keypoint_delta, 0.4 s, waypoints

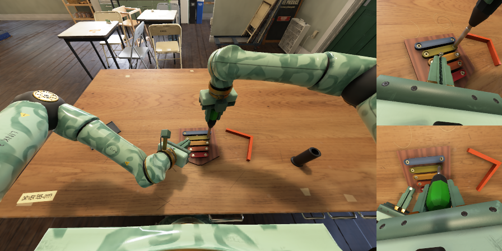R 95 370 319, 0 100 1, 98 0 19, 34. L -6 466 259, 48 52 71, 86 -11 -50, 3. Base. Camera 543, 0 80 60, 100 0 0

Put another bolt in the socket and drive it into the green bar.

R502502499532500506465500493 L525529519496498503505494501 B500500500
